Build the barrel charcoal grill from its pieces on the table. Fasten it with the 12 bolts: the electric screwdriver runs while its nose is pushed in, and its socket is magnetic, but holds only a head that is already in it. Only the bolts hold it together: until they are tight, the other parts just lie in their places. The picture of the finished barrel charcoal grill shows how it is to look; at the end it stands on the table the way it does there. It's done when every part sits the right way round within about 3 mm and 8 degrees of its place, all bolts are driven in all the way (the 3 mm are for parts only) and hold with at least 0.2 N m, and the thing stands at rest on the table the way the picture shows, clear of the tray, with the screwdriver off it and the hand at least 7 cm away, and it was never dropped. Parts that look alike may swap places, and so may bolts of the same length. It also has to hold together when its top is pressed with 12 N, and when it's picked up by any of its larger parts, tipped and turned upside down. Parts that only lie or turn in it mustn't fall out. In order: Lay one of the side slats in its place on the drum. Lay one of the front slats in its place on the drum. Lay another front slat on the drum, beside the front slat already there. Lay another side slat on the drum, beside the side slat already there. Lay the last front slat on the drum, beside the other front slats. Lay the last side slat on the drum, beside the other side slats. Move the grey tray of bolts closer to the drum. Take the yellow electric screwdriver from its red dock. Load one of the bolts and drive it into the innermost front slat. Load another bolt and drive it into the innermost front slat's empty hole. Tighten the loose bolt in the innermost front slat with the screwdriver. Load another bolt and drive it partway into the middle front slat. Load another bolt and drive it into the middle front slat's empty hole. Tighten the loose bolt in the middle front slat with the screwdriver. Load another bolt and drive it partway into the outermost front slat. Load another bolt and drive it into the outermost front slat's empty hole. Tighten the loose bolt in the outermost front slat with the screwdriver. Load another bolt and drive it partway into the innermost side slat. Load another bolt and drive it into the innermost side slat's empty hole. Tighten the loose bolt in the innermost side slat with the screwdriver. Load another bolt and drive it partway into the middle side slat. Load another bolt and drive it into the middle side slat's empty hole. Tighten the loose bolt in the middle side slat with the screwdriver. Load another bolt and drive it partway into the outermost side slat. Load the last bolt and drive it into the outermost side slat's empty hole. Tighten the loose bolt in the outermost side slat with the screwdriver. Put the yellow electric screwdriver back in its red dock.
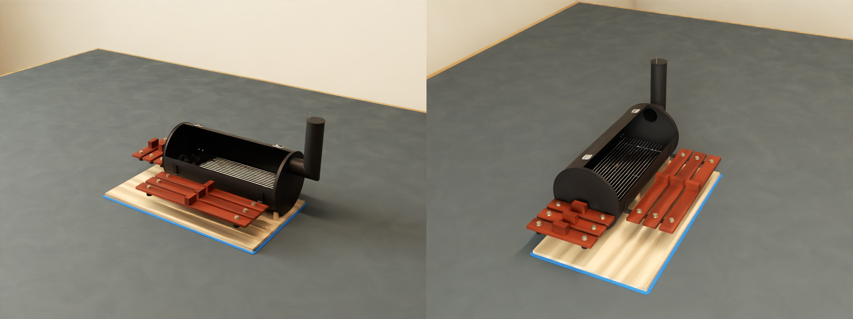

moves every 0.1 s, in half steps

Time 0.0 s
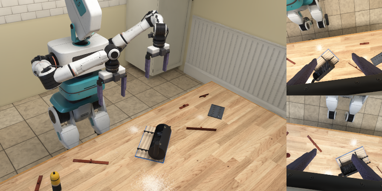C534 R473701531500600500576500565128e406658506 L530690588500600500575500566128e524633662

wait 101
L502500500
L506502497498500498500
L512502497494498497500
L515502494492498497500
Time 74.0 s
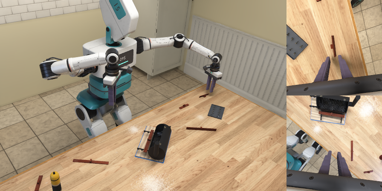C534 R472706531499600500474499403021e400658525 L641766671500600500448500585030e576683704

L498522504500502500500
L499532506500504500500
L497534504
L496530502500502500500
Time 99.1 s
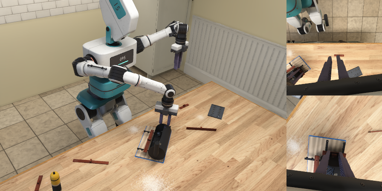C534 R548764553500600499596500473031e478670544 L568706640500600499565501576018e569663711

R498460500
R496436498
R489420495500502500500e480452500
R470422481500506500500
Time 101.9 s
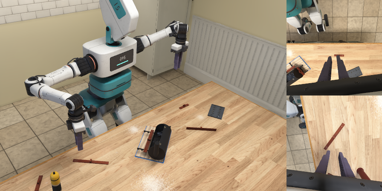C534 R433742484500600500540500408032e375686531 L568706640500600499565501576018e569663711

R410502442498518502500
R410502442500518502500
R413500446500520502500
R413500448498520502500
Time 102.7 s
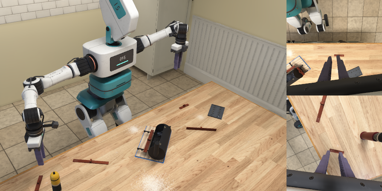C534 R395744461500600501512501401032e373688532 L568706640500600499565501576018e569663711

R464544470498508502500
R480554482498504502500
R491558493
R498558500498502500500
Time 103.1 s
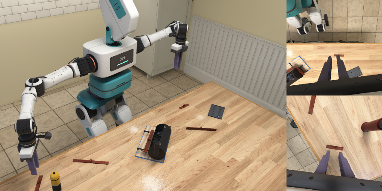C534 R389754457500600501508501400032e375687530 L568706640500600499565501576018e569663711

R502556502
R504550500498500500500
R504540498
R502522500
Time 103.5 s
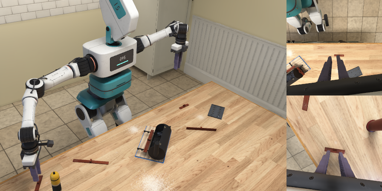C534 R390767457499600500508500400032e376688530 L568706640500600499565501576018e569663711

R500506500
hold
hold
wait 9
R500502500
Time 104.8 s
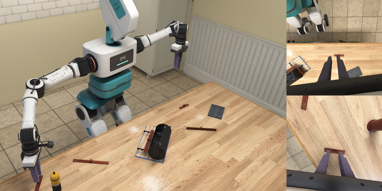C534 R390768457499600500508500400032e376689530 L568706640500600499565501576018e569663711

R500514498
R500528496500502500500
R502532496
R502528498
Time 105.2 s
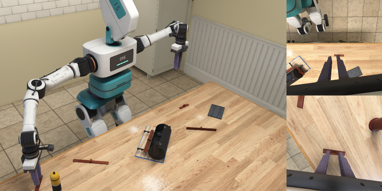C534 R390772456499600500507500400032e378689529 L568706640500600499565501576018e569663711

R500518498
hold
hold
R500500500500500500468
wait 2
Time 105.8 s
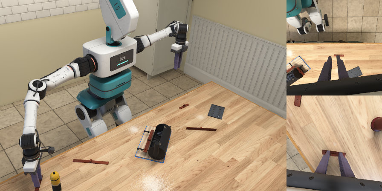C534 R390775456499600500507500400032e379689528 L568706640500600499565501576018e569663711

hold
hold
hold
hold
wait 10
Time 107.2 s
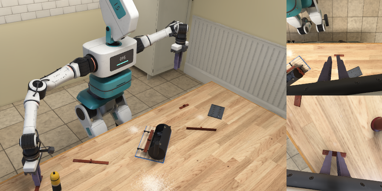C534 R390775456499600500507500400017e379689528 L568706640500600499565501576018e569663711

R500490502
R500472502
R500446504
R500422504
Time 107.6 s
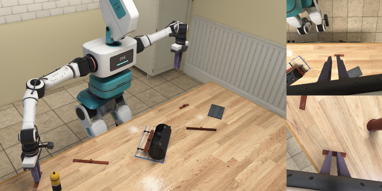C534 R390768456499600500507500400017e376689530 L568706640500600499565501576018e569663711

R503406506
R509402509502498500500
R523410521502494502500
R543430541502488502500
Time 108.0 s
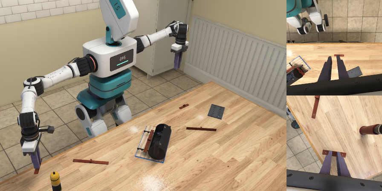C534 R394746460499600500510500400018e373688532 L568706640500600500565501576018e569663711

R559452557500484502500
R571476568502482500500
R577492573504480500500e486516514
R579500573504480500500
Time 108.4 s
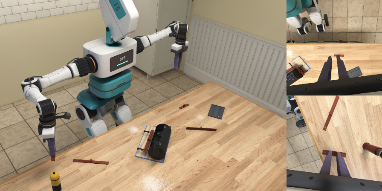C534 R409741474498600499524499403017e369691536 L568706640500600500565501576018e569663711

R579504573502480498500
R580506575502480498500
R580506575504480500500
R578506575504480500500
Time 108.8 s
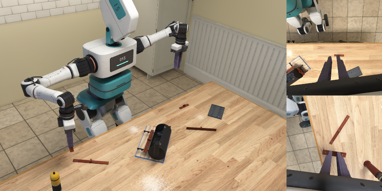C534 R426742490498600499538500407017e368691536 L568705640500600499565501576018e569663711

R577506573502478498500
R579502573502478498500
R583500571504480500500
R585500568504480500500e543472469
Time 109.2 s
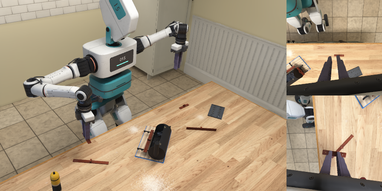C534 R441742503499600499550500413017e373688532 L568705640500600500565500576018e569663711

R588500566502480498500
R592502563502480498500e562460464
R594502561502480500500
R591500558500480498500e579458468
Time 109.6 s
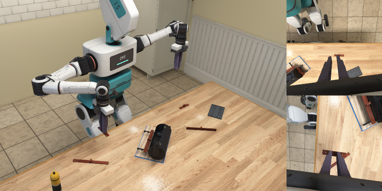C534 R464742519499600499564500423017e387680524 L568706640500600499565501576018e569662711

R589500556502480498500
R589494554502480498500
R591496554502480498500
R589500552500480498500e598470490
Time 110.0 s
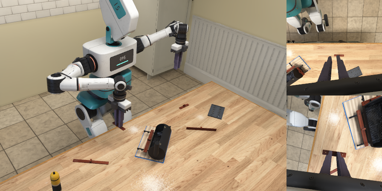C534 R481741529499600500574501433017e407673518 L568705640500600500565500576018e569663711

R590500548500480498500
R592498543500480498500
R594500541502480498500
R594500541502480498500
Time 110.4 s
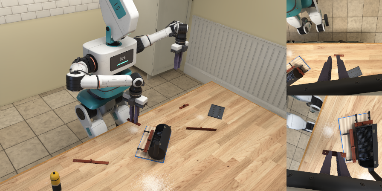C534 R504741540499600500584501446017e430668519 L568706640500600500565500576018e569663711

R594500541500482498500e596490525
R594500541500482498500
R596500541500480498500
R598502541500480498500
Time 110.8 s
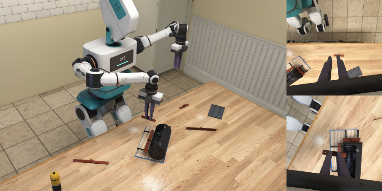C534 R523741549499600500591501458017e452668525 L568705640500600499565500576018e569663711

R599504538500480498500
R597508537500482498500
R584518530498484498500
R563530523498488498500
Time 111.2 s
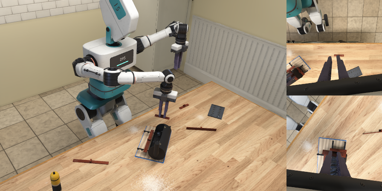C534 R543744557499600500596501471017e472671537 L568706640500600500565500576018e569663711

R540542515500492498500
R521552506
R506554499500498498500
R500548496
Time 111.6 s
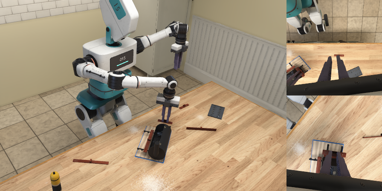C534 R549754559499600500597501475017e477678541 L568706640500600499565500576018e569663711

R500534496
hold
hold
hold
hold
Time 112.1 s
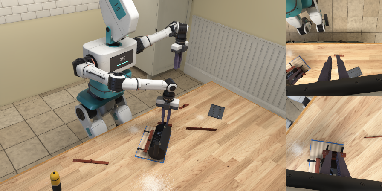C534 R549758559500600500597500475017e477680540 L568706640500600499565501576018e569663711

hold
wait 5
R500504498
R500512496
R499518494
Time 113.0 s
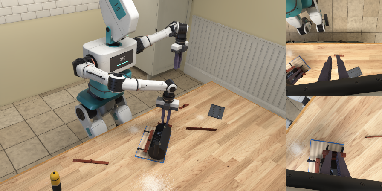C534 R549760558499600500597500475017e477681540 L568706640500600499565501576018e569663711

R500518496
R502516498
R502514498
R502512500
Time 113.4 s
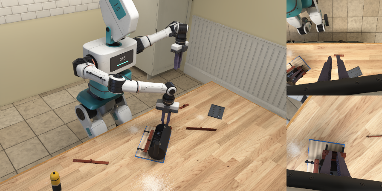C534 R549763557500600500597500475017e477683540 L568706640500600499565501576018e569663711

hold
hold
hold
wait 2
R498502500e500492500
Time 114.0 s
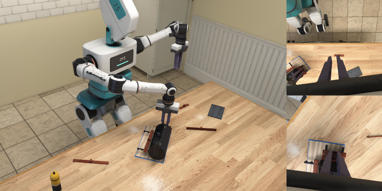C534 R549764558500600500597500475017e477683540 L568706640500600499565501576018e569663711

R496504500
hold
hold
L500500500
hold
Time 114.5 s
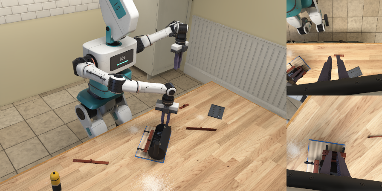C534 R549764558500600500597500475017e477682540 L568706640500600499565501576018e569663711

hold
R500502500500502500515
R500502500500502500514
hold
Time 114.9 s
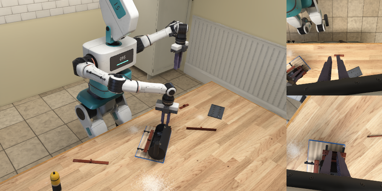C534 R549764558500600500597500474017e477682540 L568706640500600499565501576018e569663711

hold
hold
hold
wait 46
R500498500
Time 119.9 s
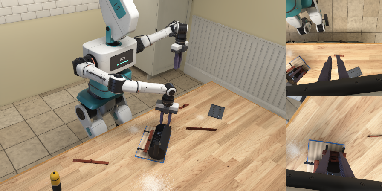C534 R549765558500600500597500474031e477682540 L568706640500600499565501576018e569663711

R498480500
R498458502
R500434502
R502414504
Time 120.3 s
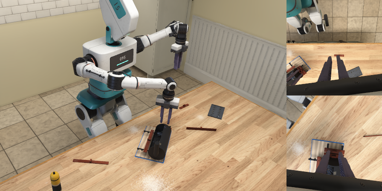C534 R549756558500600499597500474031e476678540 L568706640500600499565501576018e569663711

R500404502
R498402498
R482408486500498500500
R463418474
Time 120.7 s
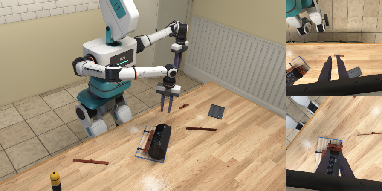C534 R546733556500600499597500475031e474668540 L568706640500600499565501576018e569663711

R439444459500496500500
R421470447500496502500
R415488444500496502500
R415494448500494502495e416494458
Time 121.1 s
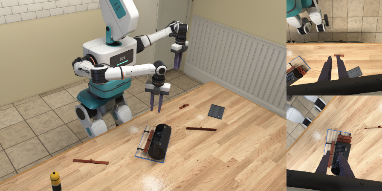C534 R529726545501600499598499478031e458664529 L568706640500600499565501576018e569663711

R415502450500494502500
R415506450500496502500
R417504447500496502505
R419500447500494502515
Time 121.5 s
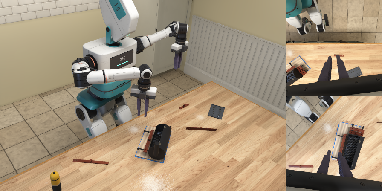C534 R513727535500600499598499481026e439665522 L568705640500600499565501576018e569663711

R417498447500494502500e415508482
R413498448500496502500
R411500446500496502500
R411502446500496502485
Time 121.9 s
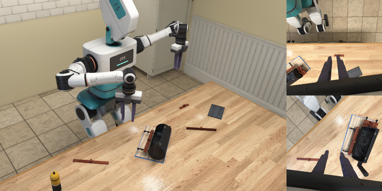C534 R494726524500600500599500485041e419668518 L568706640500600499565501576018e569663711

R411500446500494502500
R411498446500494500481
R413498444498496500500e423518513
R414502442498496502500
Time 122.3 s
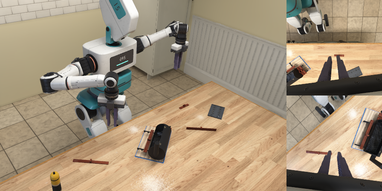C534 R474726512501600500599499489022e400674520 L568705640500600499565501576018e569663711

R415502444500496502500
R411504448500496502500
R419516449500496502500
R434528452500496502500
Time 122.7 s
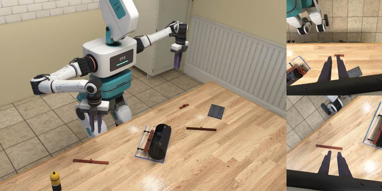C534 R454729498500600501600500493022e386680524 L568706640500600499565501576018e569663711

R453540463498496502500
R471548477
R483554490
R489558495
